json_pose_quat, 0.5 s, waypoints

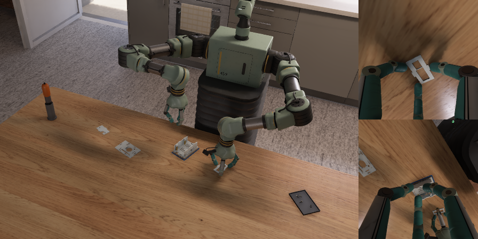R 399 -166 140, 0 0 -100, -31 95 0, 24, tips 0 -20 147, 17 10 147, -17 10 147. L 472 93 8, 0 0 -100, -35 -94 0, 52, tips 0 35 138, 29 -17 138, -29 -17 138. Base. Camera 1614 310 1158, -74 -28 -61, -39 92 4
{"right": {"position": [0.399, -0.166, 0.140], "rotation": [0.002, -0.154, 0.988, 0.001], "gripper": 0.024, "thumb": [0.000, -0.020, 0.147], "index": [0.017, 0.010, 0.147], "middle": [-0.017, 0.010, 0.147]}, "left": {"position": [0.472, 0.093, 0.008], "rotation": [0.000, -0.984, 0.180, 0.002], "gripper": 0.052, "thumb": [0.000, 0.035, 0.138], "index": [0.029, -0.017, 0.138], "middle": [-0.029, -0.017, 0.138]}, "base": [0.000, 0.000, 0.000]}

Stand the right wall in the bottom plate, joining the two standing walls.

{"right": {"gripper": 0.023, "index": [0.018, 0.010, 0.147]}, "left": {"position": [0.472, 0.093, -0.002], "gripper": 0.041, "thumb": [0.000, 0.030, 0.135], "index": [0.023, -0.013, 0.133], "middle": [-0.024, -0.013, 0.133]}}
